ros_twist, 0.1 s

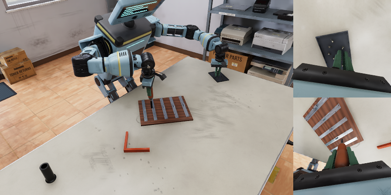R 494 -222 188, -10 16 -98, 48 -86 -19, 31. L 584 432 29, 0 -1 -100, -85 -53 1, 8. Base. Camera 1162 -928 851, -57 58 -59, 74 67 -5

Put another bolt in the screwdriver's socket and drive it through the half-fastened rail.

right_twist: {linear: {x: 0.002, y: -0.138, z: -0.027}, angular: {x: -0.17, y: 0.08, z: -0.55}}
right_gripper: {position: 0.000}
left_twist: {linear: {x: 0.000, y: 0.000, z: 0.000}, angular: {x: 0.00, y: 0.00, z: 0.00}}
left_gripper: {position: 0.009}
cmd_vel: {linear: {x: 0.000, y: 0.000}, angular: {z: 0.00}}
